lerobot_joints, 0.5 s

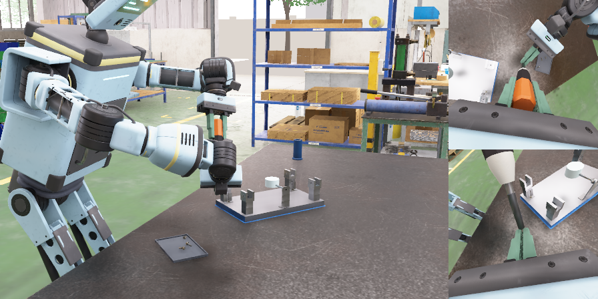R joints 98 36 -95 70 -43 67 -93, 529 -128 121, -26 72 -64, 94 33 0, 3. L joints 104 19 -76 99 -100 75 35, 499 -45 264, 16 -45 -88, -70 -68 21, 30. Torso joints 445. Base. Camera 919 -1448 558, -27 94 -22, 96 27 0
{"right_j1.pos": 97.7, "right_j2.pos": 36.2, "right_j3.pos": -95.5, "right_j4.pos": 70.3, "right_j5.pos": -43.3, "right_j6.pos": 67.0, "right_j7.pos": -93.3, "right_grip.pos": 2, "left_j1.pos": 104.0, "left_j2.pos": 19.5, "left_j3.pos": -75.6, "left_j4.pos": 99.0, "left_j5.pos": -99.8, "left_j6.pos": 74.5, "left_j7.pos": 34.7, "left_grip.pos": 27, "t1.pos": 445.1, "forward.pos": 0.0, "left.pos": 0.0, "turn_left.pos": 0.0}

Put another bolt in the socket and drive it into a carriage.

{"right_j1.pos": 97.3, "right_j2.pos": 36.1, "right_j3.pos": -95.3, "right_j4.pos": 69.9, "right_j5.pos": -43.0, "right_j6.pos": 67.3, "right_j7.pos": -93.9, "right_grip.pos": 0, "left_j1.pos": 103.9, "left_j2.pos": 19.5, "left_j3.pos": -75.7, "left_j4.pos": 99.0, "left_j5.pos": -100.1, "left_j6.pos": 74.3, "left_j7.pos": 34.8, "left_grip.pos": 0, "t1.pos": 445.2, "forward.pos": 0.1, "left.pos": 0.2, "turn_left.pos": 0.0}
